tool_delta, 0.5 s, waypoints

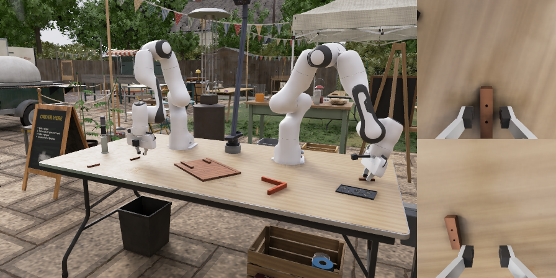R -380 462 1748, 0 100 0, 82 0 -57, 34. L 747 491 1422, -33 94 5, 16 0 99, 34. Camera 511, 0 21 98, 100 0 0

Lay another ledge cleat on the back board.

R500500500 L499500502500500500466
